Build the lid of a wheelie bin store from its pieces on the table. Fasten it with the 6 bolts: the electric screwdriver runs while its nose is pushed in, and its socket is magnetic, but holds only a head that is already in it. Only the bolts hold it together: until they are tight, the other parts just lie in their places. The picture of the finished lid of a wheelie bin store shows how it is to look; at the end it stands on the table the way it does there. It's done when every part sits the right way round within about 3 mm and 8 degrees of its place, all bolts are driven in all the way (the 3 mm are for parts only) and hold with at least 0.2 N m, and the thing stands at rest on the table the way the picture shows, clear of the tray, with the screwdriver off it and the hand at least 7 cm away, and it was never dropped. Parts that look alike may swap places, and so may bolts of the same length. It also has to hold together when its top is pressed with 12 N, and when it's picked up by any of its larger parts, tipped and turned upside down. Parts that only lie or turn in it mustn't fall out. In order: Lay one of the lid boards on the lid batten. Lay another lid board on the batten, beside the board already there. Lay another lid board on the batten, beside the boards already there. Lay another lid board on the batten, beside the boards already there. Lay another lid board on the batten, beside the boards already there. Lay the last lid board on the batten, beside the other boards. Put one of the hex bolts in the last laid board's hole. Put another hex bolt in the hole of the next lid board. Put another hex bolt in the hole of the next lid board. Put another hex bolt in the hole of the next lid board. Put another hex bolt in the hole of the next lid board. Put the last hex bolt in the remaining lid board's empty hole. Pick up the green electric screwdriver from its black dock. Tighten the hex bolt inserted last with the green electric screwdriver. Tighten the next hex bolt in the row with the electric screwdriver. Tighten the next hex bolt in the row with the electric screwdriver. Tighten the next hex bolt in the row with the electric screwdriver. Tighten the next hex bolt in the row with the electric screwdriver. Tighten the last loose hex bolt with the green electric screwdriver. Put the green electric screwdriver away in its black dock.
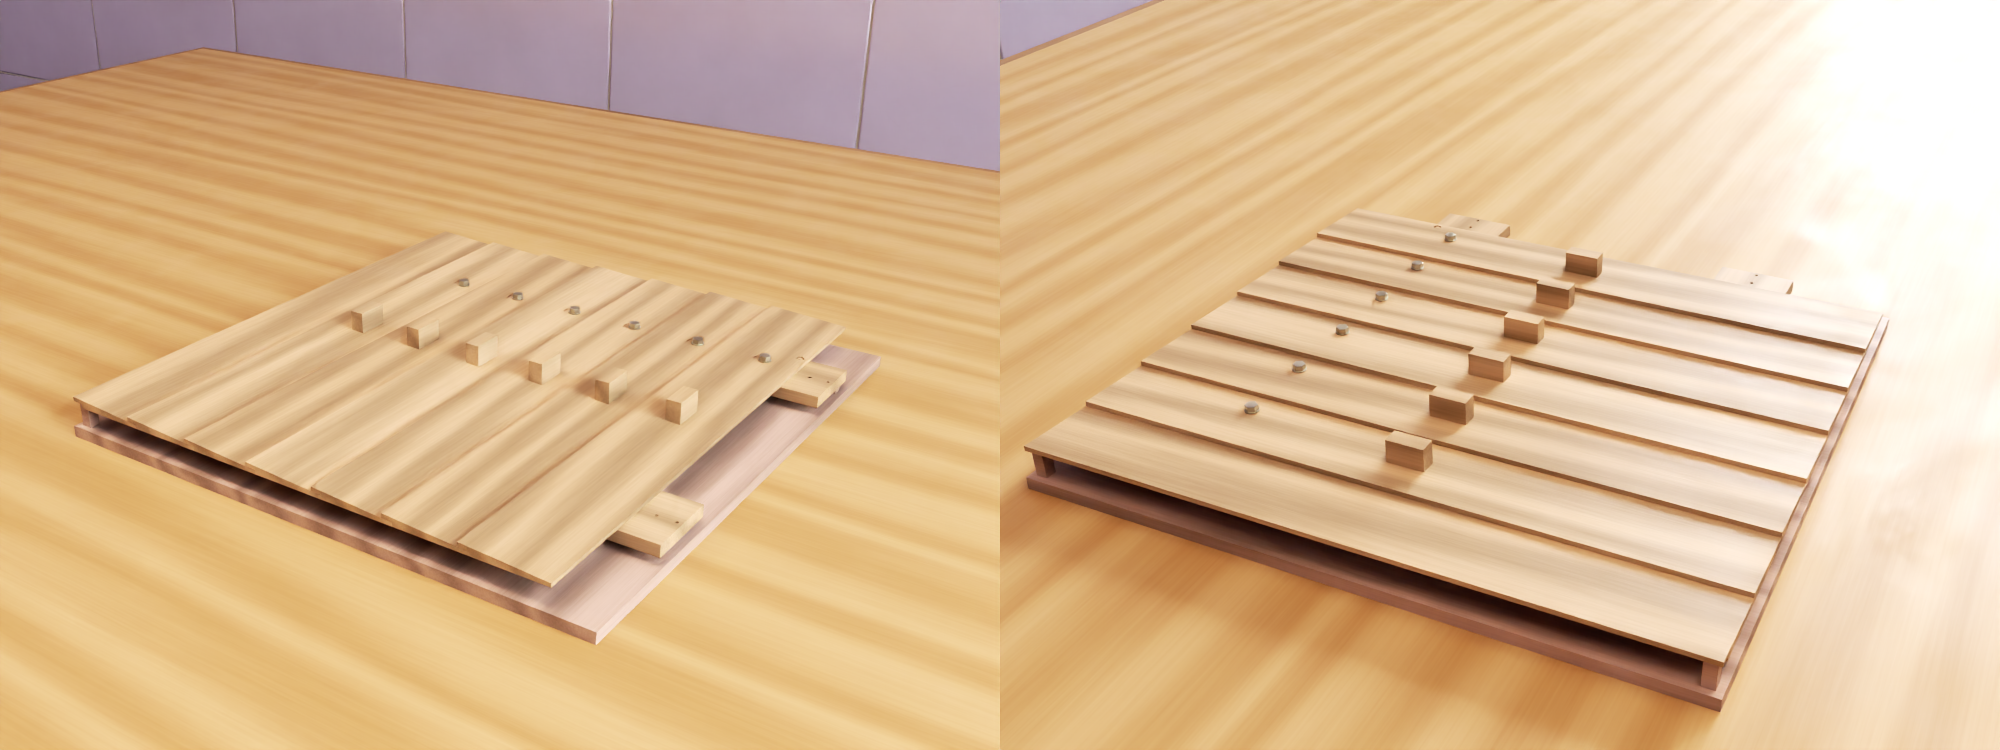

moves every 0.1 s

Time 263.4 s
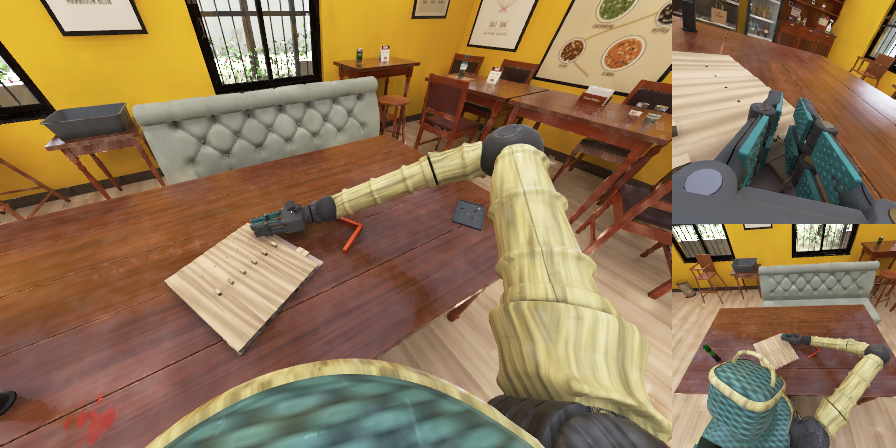C544 R434624379403516483483501598015e592555365

hold
hold
hold
hold
hold
hold
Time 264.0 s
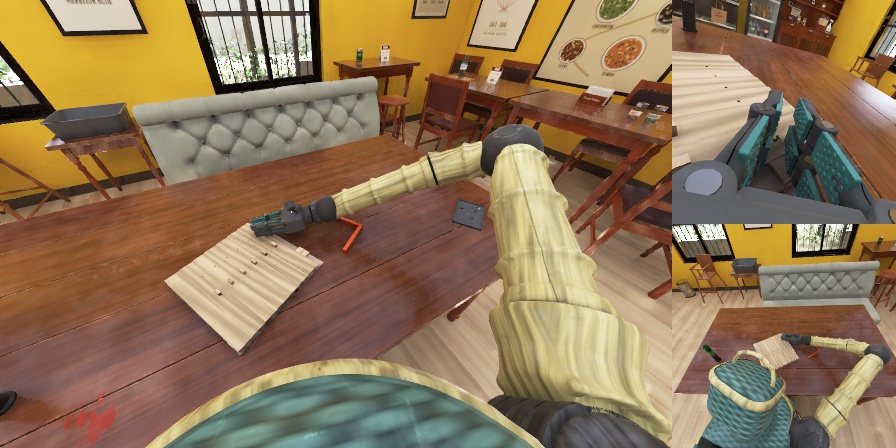C544 R434624379403516483483501598015e592555365

hold
hold
hold
hold
hold
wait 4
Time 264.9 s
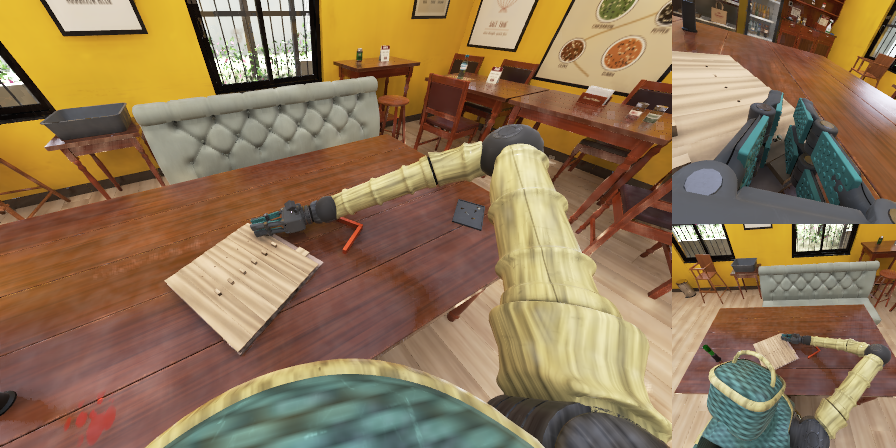C544 R434624379403516483483501598015e592555365

hold
hold
hold
hold
hold
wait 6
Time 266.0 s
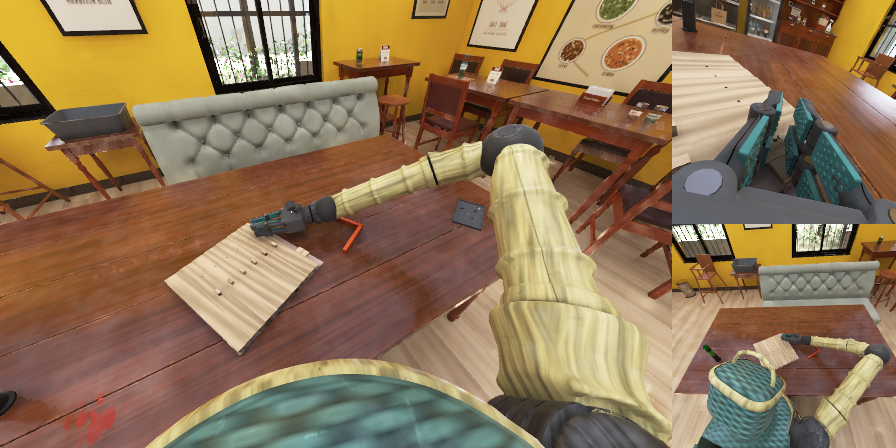C544 R434624379403516483483501598015e592555365

hold
hold
hold
hold
hold
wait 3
